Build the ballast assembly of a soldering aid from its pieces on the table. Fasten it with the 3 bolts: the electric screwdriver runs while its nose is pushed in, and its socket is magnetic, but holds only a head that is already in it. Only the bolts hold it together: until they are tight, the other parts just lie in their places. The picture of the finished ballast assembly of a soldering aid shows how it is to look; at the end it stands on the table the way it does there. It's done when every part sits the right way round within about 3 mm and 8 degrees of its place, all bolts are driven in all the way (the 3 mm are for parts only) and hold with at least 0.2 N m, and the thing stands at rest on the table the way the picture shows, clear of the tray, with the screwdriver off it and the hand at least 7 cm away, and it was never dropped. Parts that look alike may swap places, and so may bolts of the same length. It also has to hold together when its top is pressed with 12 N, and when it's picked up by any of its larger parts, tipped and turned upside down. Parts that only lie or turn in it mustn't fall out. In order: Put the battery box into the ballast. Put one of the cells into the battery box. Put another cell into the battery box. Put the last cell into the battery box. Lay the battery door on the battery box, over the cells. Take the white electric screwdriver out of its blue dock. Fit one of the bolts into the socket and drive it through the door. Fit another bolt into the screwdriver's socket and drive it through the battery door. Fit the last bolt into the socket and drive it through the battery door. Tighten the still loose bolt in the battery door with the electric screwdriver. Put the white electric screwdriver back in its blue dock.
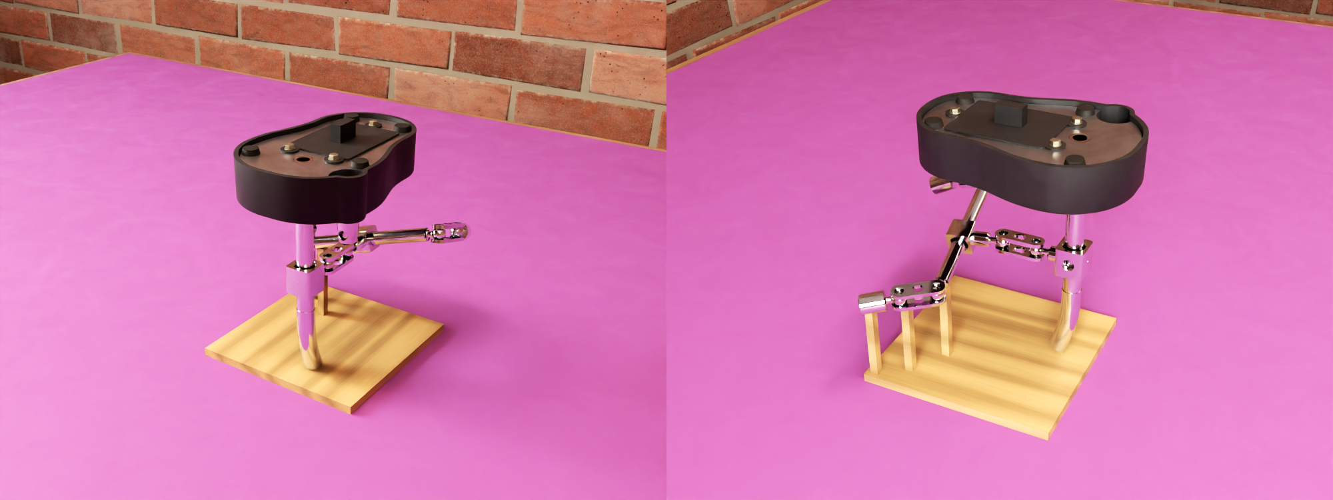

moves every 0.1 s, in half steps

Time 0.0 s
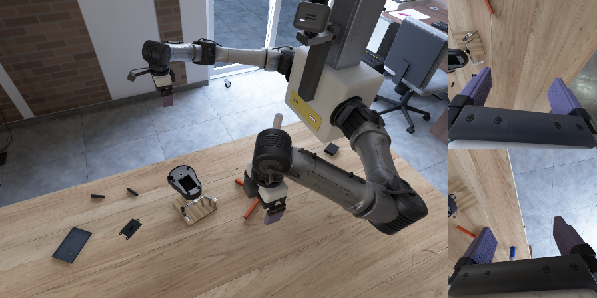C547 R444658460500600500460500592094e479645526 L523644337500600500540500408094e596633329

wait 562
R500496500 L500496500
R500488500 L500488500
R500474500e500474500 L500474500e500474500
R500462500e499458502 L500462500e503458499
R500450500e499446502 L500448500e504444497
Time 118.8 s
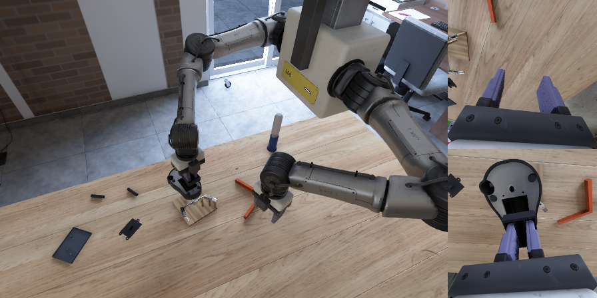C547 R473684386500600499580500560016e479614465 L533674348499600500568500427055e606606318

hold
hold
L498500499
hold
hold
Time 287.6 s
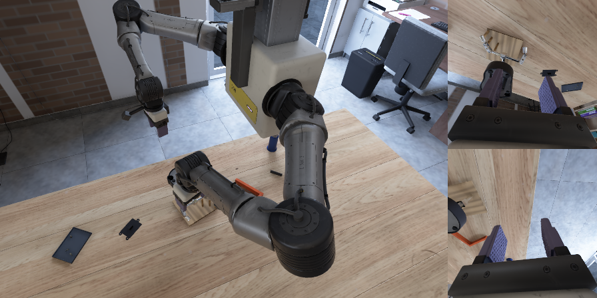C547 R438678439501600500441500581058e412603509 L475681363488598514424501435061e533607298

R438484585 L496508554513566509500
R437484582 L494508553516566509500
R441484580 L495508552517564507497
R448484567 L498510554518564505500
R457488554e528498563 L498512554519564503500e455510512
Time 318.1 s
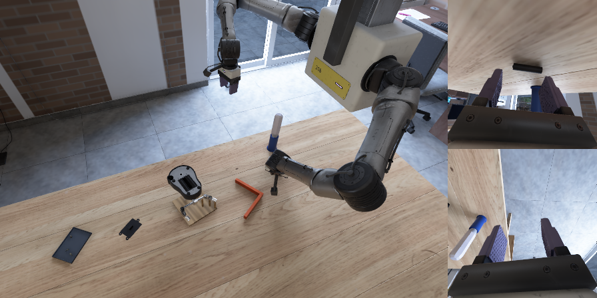C547 R507674499500600500442500581058e508602577 L561727427521586546409500542062e587641348

L497522519495496502500
L499520515496498503500
L501518512499498502500e487506511
L502514508
hold
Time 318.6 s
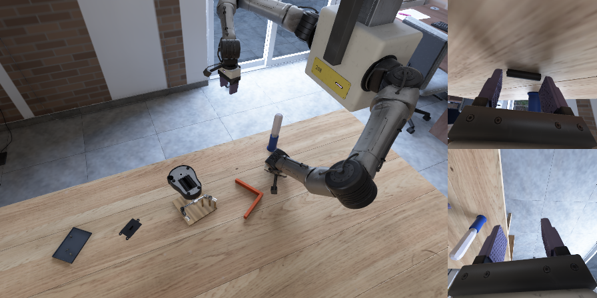C547 R507674499500600500442500581058e508602577 L560732431519588544408500539062e583643352

hold
L500500500500500500460
L500500500500500500460
L500500500500500500460
L500500500500500500460
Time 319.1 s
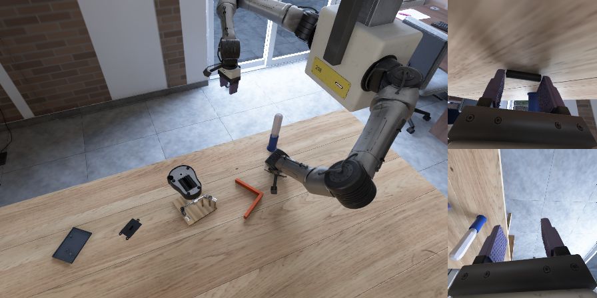C547 R507674499500600500442500581058e508602577 L561732431519588544408500539055e583643352

L500500500500500500490
L500500500500500500490
L500500500500500500490
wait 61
L498490499
L496470500
L481450492497504501500
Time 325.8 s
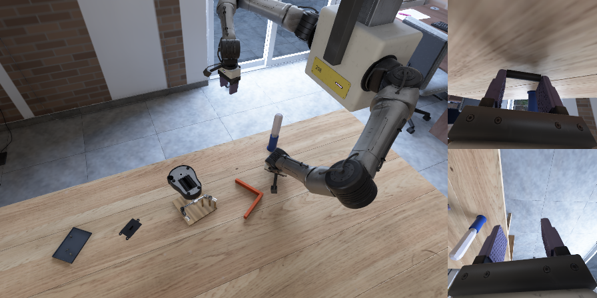C547 R507674499500600500442500581058e508602577 L560730431519588544408500539051e583642351

L456434481492508502500
L435428469488512505500
L431428463488514505500
L432430461490514506500e482442504
L431428463490514506500
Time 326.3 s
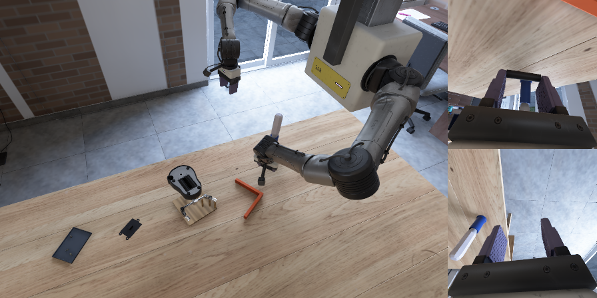C547 R506674499500600500442500581058e508602577 L548714425519591536412500547051e580629351

L427426463487514507500
L426428465487514507500
L424430464489514508500e481452515
L421432462489514508500
L415436463488514509500
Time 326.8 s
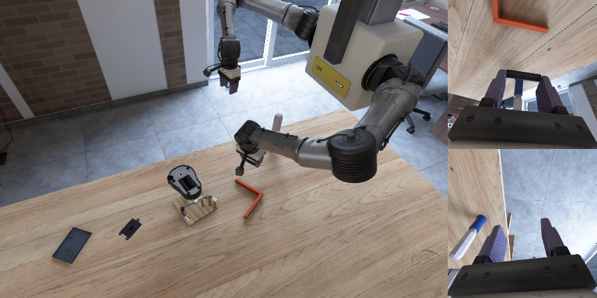C547 R507674499500600500442500581058e508601577 L527694414517596523419500559051e575616354

L413448464488516509500
L413460464488516509500e467478532
L408470459488516509500
L404478455490514510500
L401488451490514510500e460506544
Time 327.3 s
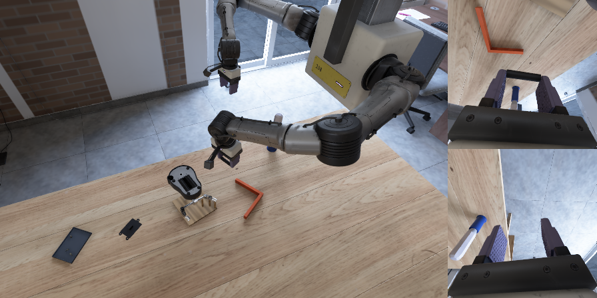C547 R507674499500600500442500581058e508601577 L506684405512598513427500568051e566612362

L402496449490514510500
L402498454490514510500
L407500454490514510500e453520561
L406506451490514510500
L424516456492512511500
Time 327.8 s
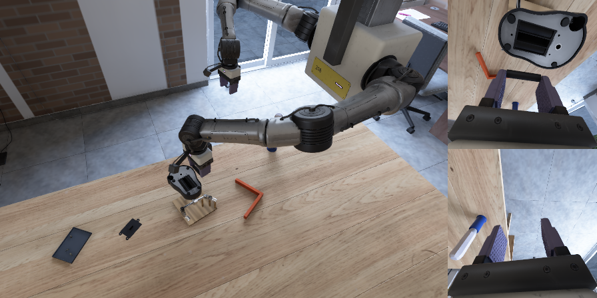C547 R507674499500600500442500581058e508602577 L479683392504600503437500578051e555617377

L452534472493510510500
L479534484494506506500
L494522494
hold
hold
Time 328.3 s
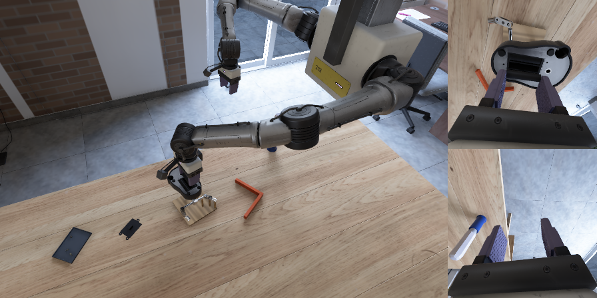C547 R507674499500600500442500581058e508602577 L472688388500600500441500581051e551623384

hold
hold
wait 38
L500504500
L498510499
L500512500
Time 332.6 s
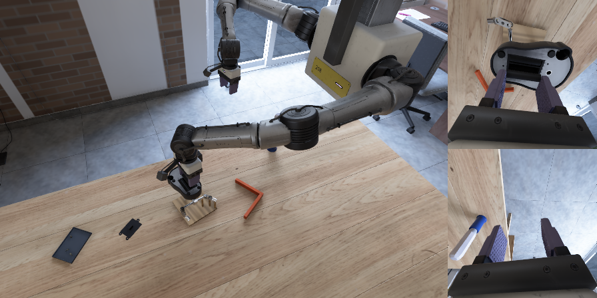C547 R507674499500600500442500581058e508602577 L472689388500600500441500581051e551624384

L499512502
L500510500499500502500
L499510502
L500510500
L500510500
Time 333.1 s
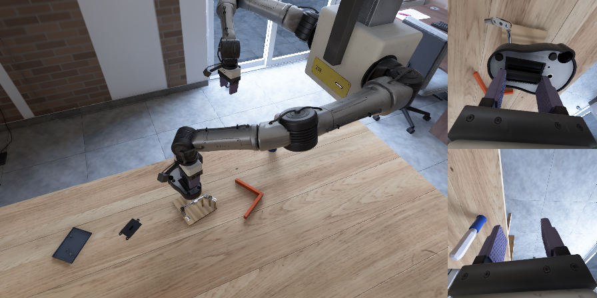C547 R507674499500600500442500581058e508602577 L472692388500600499441500581051e551625384

L500512500
L499512502
L499510502
hold
hold
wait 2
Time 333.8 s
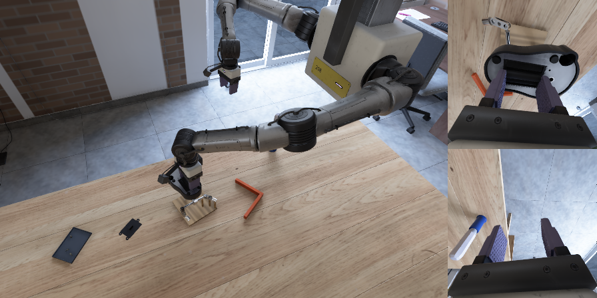C547 R507674499500600500442500581058e508602577 L472694389500600499441500581051e551627385

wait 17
L499498502500500500514
L499498502500500500507
hold
hold
hold
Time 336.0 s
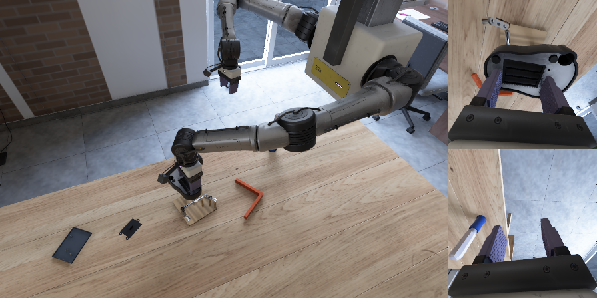C547 R507674499500600500442500581058e508602577 L472694389500600499441500581065e551627386

hold
hold
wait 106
L500490500500496500500
L497472501500492500500
L500466500500474500497e501472494
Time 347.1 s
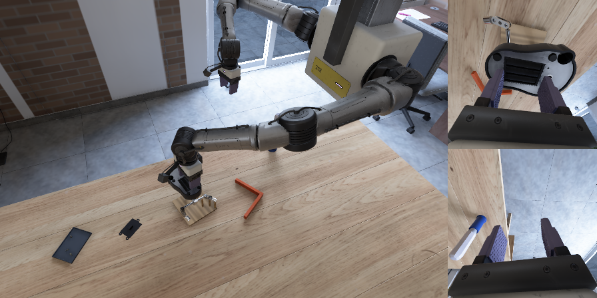C547 R507674499500600500442500581058e508602577 L471692389500600499439500579058e551625385

L505478503500452500507
L510490503500436500504
L509498505501430498500
L509496505502428501490e506486489
Re502504501 L510494503500428500497
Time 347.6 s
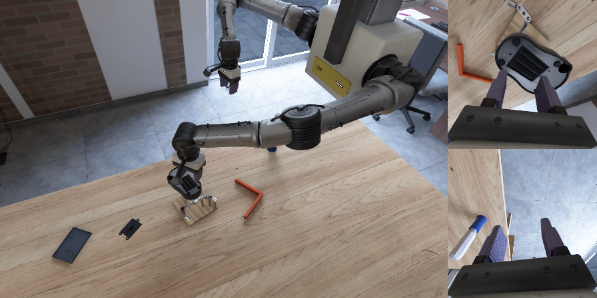C547 R507674499500600500442500581058e508601577 L473688390500600500407500537048e552621382

L511494501500428500500e508482486
L512502504501430498500
L511494506500430500496
L510500503500428500500e505488491
Re502502501 L511498501500428500492
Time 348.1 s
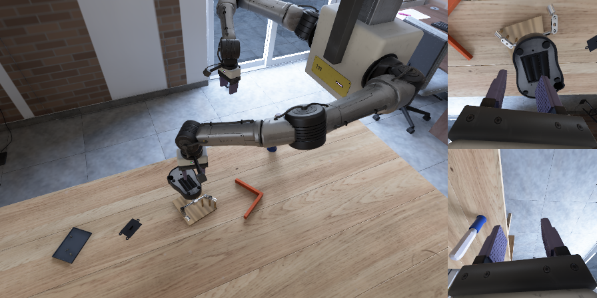C547 R507674499500600500442500581058e508601577 L476687391500600500403500475049e554618379

L510498503500430500500e504484493
L511504506500430500500
L509492505500428500497
L510504503500428500495e503490495
Re504506502 L510500503500428500500
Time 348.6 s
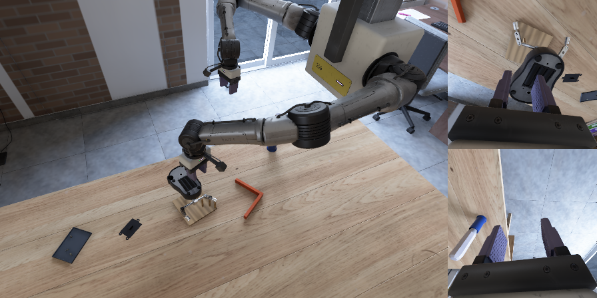C547 R507674499500600500442500581058e508601577 L478687392500600499437499422036e555615377

L512500504500430500497e504486497
Re504506502 L512500504501430498500
L512494504500428500497
L507494504500428500500
L512502504500428500500
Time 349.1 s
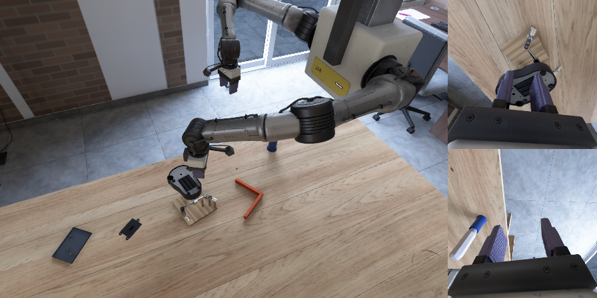C547 R506674499500600500442500581058e508602577 L481687393500600499495499400030e556611377

L513500505500430500500
L513500505500430500495
L511500506502428501500e506500489
L509500505500428500497
L510502503500428500500
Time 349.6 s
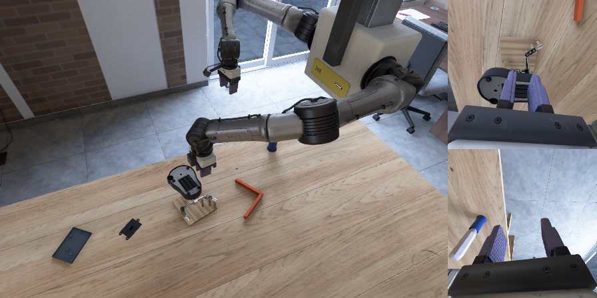C547 R507674499500600500442500581058e508603577 L484687394500600500555500417022e557610375

L509500505500432500500
L508502502500438500500
L506500501500456500500e506506489
L503500499500478500500
L502500501500494500503
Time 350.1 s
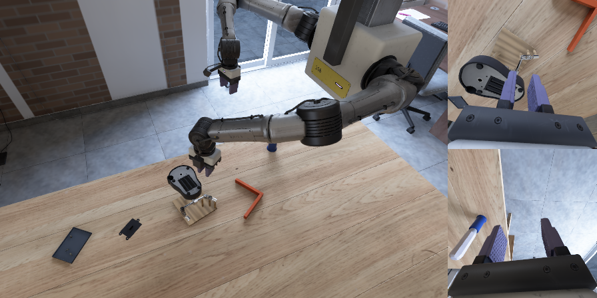C547 R507674499500600500442500581058e508602577 L485687394500600500586500449022e558609373

L499500502
hold
hold
L500500500500500500503
L500500500500500500495
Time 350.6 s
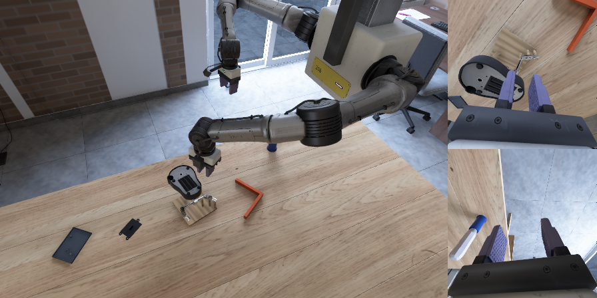C547 R507674499500600500442500581058e508602577 L485687394500600500586500449025e558609373

hold
hold
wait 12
B501500500
B506500500
B516500500
